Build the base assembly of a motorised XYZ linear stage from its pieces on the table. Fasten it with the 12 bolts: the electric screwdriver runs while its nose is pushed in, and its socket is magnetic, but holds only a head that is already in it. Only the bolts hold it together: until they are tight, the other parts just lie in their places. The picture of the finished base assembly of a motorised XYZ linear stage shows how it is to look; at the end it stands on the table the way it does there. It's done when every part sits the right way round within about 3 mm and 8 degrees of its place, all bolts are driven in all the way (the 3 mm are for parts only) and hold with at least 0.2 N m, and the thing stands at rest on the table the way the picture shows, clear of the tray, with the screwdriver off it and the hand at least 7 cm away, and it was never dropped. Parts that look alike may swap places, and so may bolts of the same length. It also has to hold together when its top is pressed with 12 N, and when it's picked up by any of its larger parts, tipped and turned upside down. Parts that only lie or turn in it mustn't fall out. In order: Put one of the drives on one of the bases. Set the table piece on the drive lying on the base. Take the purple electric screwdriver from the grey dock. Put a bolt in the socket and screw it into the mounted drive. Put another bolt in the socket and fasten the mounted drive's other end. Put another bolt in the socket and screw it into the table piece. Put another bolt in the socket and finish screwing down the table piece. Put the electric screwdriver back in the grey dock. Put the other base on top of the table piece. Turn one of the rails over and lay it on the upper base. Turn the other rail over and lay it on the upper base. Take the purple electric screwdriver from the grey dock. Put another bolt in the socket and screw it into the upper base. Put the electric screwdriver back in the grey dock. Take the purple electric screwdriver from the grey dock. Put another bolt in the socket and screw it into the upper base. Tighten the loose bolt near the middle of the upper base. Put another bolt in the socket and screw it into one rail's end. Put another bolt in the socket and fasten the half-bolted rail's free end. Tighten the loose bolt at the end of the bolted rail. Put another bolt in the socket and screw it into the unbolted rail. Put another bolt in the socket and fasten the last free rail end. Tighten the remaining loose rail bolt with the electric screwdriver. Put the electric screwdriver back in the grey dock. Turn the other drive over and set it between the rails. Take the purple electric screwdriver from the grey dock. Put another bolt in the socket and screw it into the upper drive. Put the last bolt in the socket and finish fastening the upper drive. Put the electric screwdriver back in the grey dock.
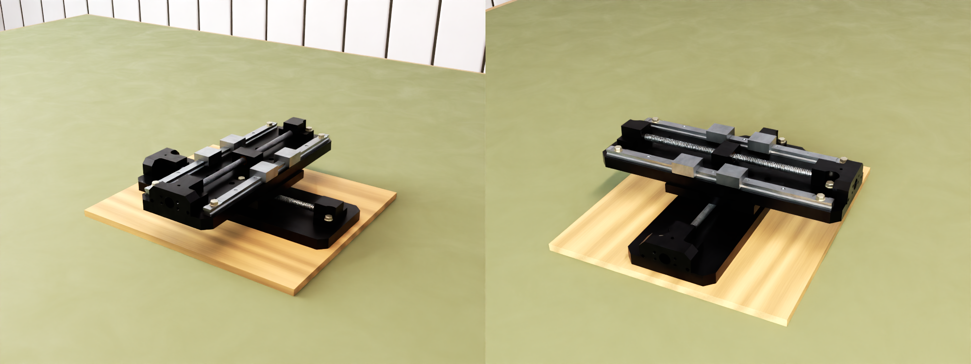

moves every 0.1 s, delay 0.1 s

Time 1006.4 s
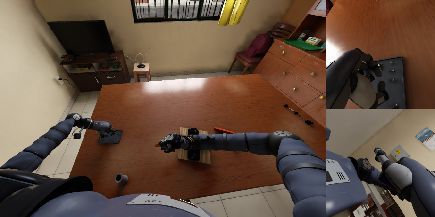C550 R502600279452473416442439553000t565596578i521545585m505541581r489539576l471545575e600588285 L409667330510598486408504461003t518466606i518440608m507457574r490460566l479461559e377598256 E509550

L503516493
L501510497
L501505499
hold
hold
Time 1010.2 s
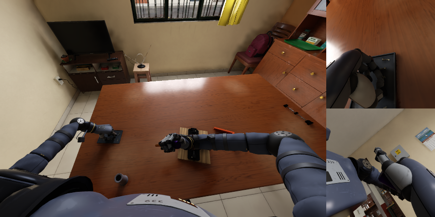C550 R502600279452473416442439553000t565596578i521545585m505541581r489539576l471545575e599589285 L410674328510598485408503461000t518460605i519446607m507455563r490457556l478458551e379602256 E509550

hold
Le510514496
hold
L500501499
L500499499499500500500
L500496499
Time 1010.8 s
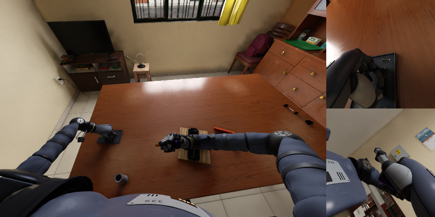C550 R502599279452473416442439553000t565596578i521545585m505541581r489539576l471545575e600588285 L410674328510598485408503461000t518460605i519446607m507455563r490457556l478458551e382605255 E509550

L500491500t501496498i501505497
L500489500t501495498
L500491499
L500494499
L500497500
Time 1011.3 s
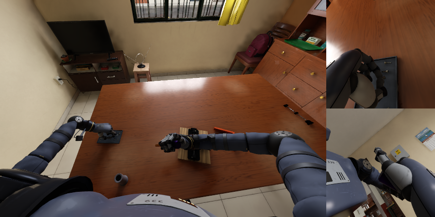C550 R502600279452473416442439553000t565596578i521545585m505541581r489539576l471545575e600588285 L410670328510598484408503461000t518459605i519447607m507455563r490457556l478458551e380603254 E509550

hold
hold
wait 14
R499500500 L500497500
R498500500 L500494500
R495501501 L503490499499499499500
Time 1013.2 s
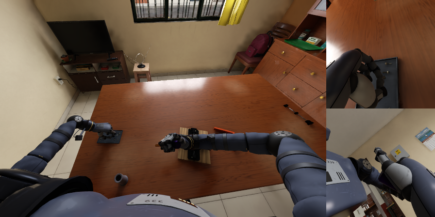C550 R502600279452473416442439553000t565596578i521545585m505541581r489539576l471545575e600588285 L410669328510598484408503461000t518459605i519447607m507455563r490457556l478458551e380602254 E509550

R491502502 L508489497497498498500
R488503502 L512487495494497498500
R486504502 L515486494492496497500
R485505502 L517485493491494496500
R485505502 L519484492490494495500
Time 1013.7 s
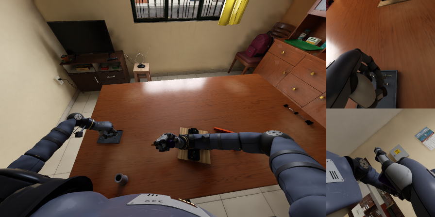C550 R496601280452473416442439553000t565596578i521545585m505541581r489539576l471545575e595591287 L416662325515596476410503456000t518459605i519447607m507455563r490457556l478458551e378601253 E509550

R485505502 L520485492490494495500
R486505502e485504506 L520488492490493495500
R486505502 L521491492490493495500
R486504502501500500500 L521494492490494494500
R485504501 L521497492490494494500
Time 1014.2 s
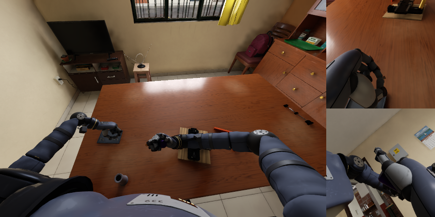C550 R488605281452473416442438553000t565596578i521545585m505541581r489539576l471545575e588594289 L428655321528588461417502445000t518459605i519447607m507455563r490457556l478458551e378601252 E509550

R485505501 L521499492490493494500
R486505501 L521500492491493494500
R488506502 L521500493491493493500
R491506502 L521500493491493493500
R495507501 L520501492491494493500
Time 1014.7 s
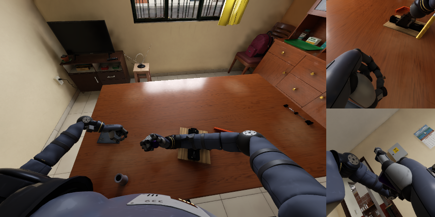C550 R482607282453473416442438553000t565596578i521545585m505541581r489539576l471545575e580597290 L438655317541577452423501436000t518459605i519447607m507455563r490457556l478458551e382605251 E509550

R498507500 L520501491491494493500
R500505499 L520501490491493493500
R500504499 L521500490492493492500
R500505500 L521500490492493492500
R500505500 L521500491492494492500
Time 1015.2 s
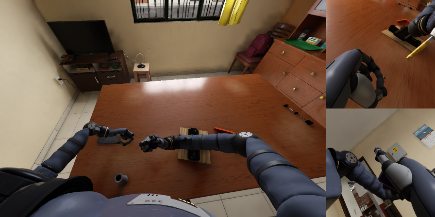C550 R480611283452473416442438553000t565596578i521545585m505541581r489539576l471545575e578599290 L451654312559560446433499426000t518459605i519447607m507455563r490457556l478458551e386610247 E509550

R500504500 L520501493493494493500t500496498
R500503500 L519501493493494493500
Ri501499494 L518500493494495493500
L514500494495496494500
R500500499m500500494 L511500495496496496500
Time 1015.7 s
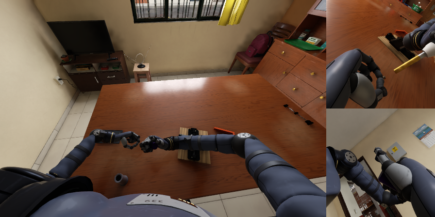C550 R480613283452473416442438553000t565596578i521545585m505541581r489539576l471545575e577600289 L461654308570546446440498420000t518459605i519447607m507455563r490457556l478458551e391614242 E509550

Ri500499494l500499498 L508501497497497497500
L505500498
Rr500500495 L502500499499499499500
L501500500
hold
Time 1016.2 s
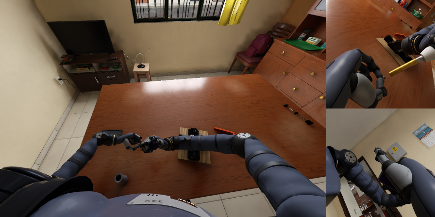C550 R480613283452473416442438553000t565596578i521544585m505541580r489539576l471544574e576600289 L465654307575540447444497418000t518459605i519447607m507455563r490457556l478458551e393616239 E509550

Ri500499494
hold
Rm500500494
Rr500500495
hold
hold
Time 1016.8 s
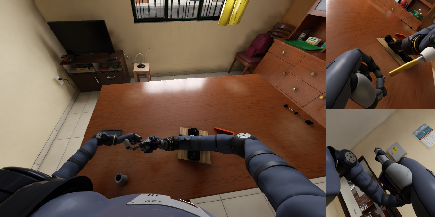C550 R480613283452473416442438553000t565596578i521543585m505540580r489538576l471544574e577600289 L465654307575540447444497417000t518459605i519447607m507455563r490457556l478458551e393616239 E509550

Rm500500493
hold
hold
Ri500499494l500499498
hold
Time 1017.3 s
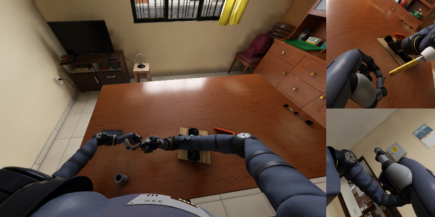C550 R480613283452473416442438553000t565596578i521543585m505540580r489538575l471544574e577600289 L465654307575540447444497417000t518459605i519447607m507455563r490457556l478458551e393616239 E509550

hold
Ri501499493
Rr500500495
hold
hold
hold
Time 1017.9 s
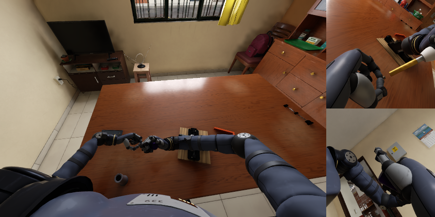C550 R480613283452473416442438553000t565596578i522542585m505539580r489537575l471543574e577600289 L465654307575540447444497417000t518459605i519447607m507455563r490457556l478458551e393616239 E509550

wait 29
L500500500501500500500
L500500499501498500500
L500500499502496499500
L500500499504495498500
L500500498505493497500
L500500498505491497500
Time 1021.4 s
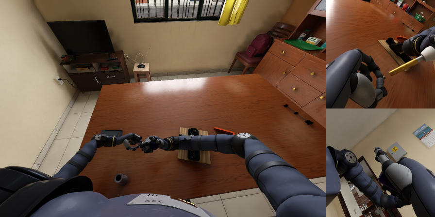C550 R480613283452473416442438553000t565596578i522542585m505539580r489537575l471543574e577600289 L465654307577540451447499415000t518459605i519447607m507455563r490457556l478458551e394617236 E509550

L500500499505490497500
L500499499506490497500
L500499499507490496500
L500500499507490496500
L500501499506489496500
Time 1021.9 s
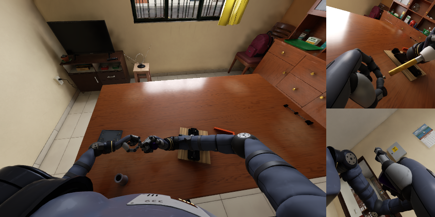C550 R480613283452473416442438553000t565596578i522542585m505539580r489537575l471543574e577600289 L465654307586540469462511408000t518459605i519447607m507455563r490457556l478458551e400618225 E509550

L500501499506489496500
L500501498506490496500
L500500499506490497500
L500500499506490497500e518502484
L500500499506491497500
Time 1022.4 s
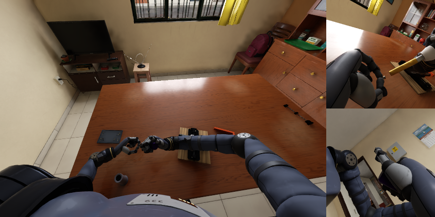C550 R480613283452473416442438553000t565596578i522542585m505539580r489537575l471543574e576600289 L465654307593536493483525405000t518459605i519447607m507455563r490457556l478458551e411620214 E509550

L500500499505491497500
L500500499505492497500
L501500499505493497500e514501491
L500500500505493497500e509499493
L500500499504494498500
